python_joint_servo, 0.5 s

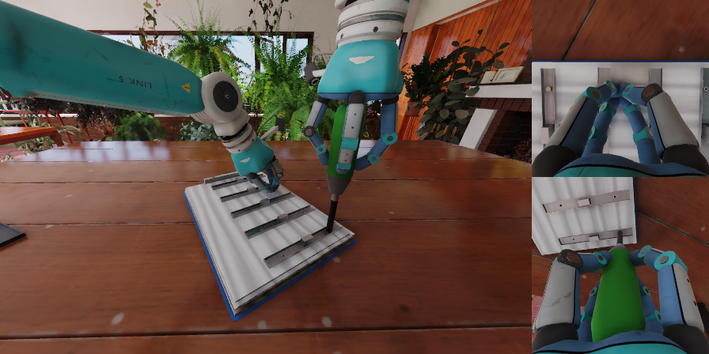R joints 87 71 -74 136 -83 83 38, 328 -224 141, 1 -1 -100, -71 -71 0, 26, tips 0 -20 122, 20 0 122, 0 19 122, -21 0 122. L joints 88 1 -83 53 -83 47 -63, 487 -195 30, 7 -52 -85, -62 -69 37, 0, tips 0 5 122, 4 0 123, 0 -6 124, -4 0 124. Torso joints 358. Base. Head -24 25. Camera 162 -37 221, 83 -36 -42, -40 -92 0
right.servo_j([1.515, 1.244, -1.290, 2.380, -1.453, 1.453, 0.668])
right.gripper.move(0.026)
right.move_thumb(0.000, -0.020, 0.122)
right.move_index(0.020, 0.000, 0.122)
right.move_middle(0.000, 0.019, 0.122)
right.move_ring(-0.021, 0.000, 0.122)
left.servo_j([1.542, 0.014, -1.450, 0.917, -1.455, 0.818, -1.093])
left.gripper.move(0.000)
left.move_thumb(0.000, 0.005, 0.122)
left.move_index(0.004, 0.000, 0.123)
left.move_middle(0.000, -0.006, 0.124)
left.move_ring(-0.004, 0.000, 0.124)
torso.move(0.358)
base.move(0.000, 0.000, 0.000)
head.move(-0.415, 0.437)

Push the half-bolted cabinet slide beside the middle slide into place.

right.servo_j([1.512, 1.244, -1.291, 2.379, -1.455, 1.451, 0.666])
right.gripper.move(0.012)
right.move_thumb(0.001, 0.010, 0.101)
right.move_index(-0.020, -0.005, 0.088)
right.move_middle(0.002, -0.019, 0.092)
right.move_ring(0.018, -0.005, 0.089)
left.servo_j([1.540, 0.011, -1.445, 0.902, -1.450, 0.822, -1.108])
left.move_thumb(0.000, -0.024, 0.095)
left.move_index(-0.036, 0.000, 0.077)
left.move_middle(0.000, 0.037, 0.076)
left.move_ring(0.036, 0.000, 0.076)
head.move(-0.417, 0.437)
